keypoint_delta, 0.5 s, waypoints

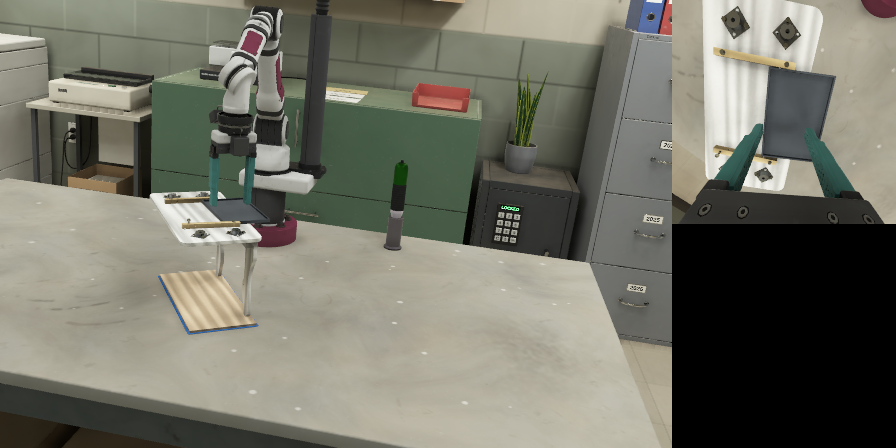R -174 445 1423, -1 100 -1, 87 1 49, 60. Camera 669, 3 32 95, 100 -9 0

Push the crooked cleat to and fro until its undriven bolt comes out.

R506511516501501507503498502
